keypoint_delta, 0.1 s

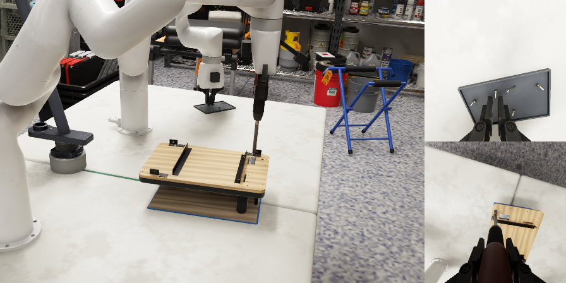R 141 326 1084, 2 100 0, 0 0 -100, 34. L 21 572 1721, 1 100 -4, 94 1 34, 8. Camera 610, 2 40 91, 100 -5 0

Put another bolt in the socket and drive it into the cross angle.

R500506500500501466500501534 L500509500504500503495500500
